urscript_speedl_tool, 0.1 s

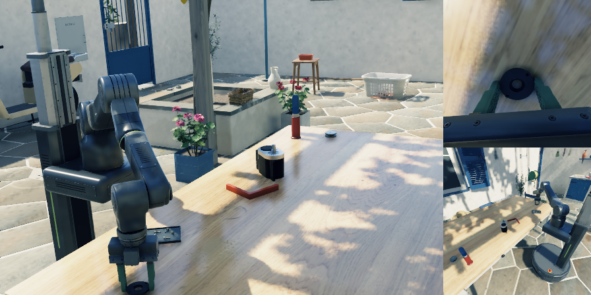R -234 668 1096, 0 100 0, 100 0 1, 55. Base. Camera 1441, -1 29 96, 100 5 0

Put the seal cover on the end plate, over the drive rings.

speedl(in_tool([0.003, -0.009, -0.071, 0.00, 0.00, 0.00]), a=5)
rq_move(151)
set_base([0.000, 0.000, 0.00])
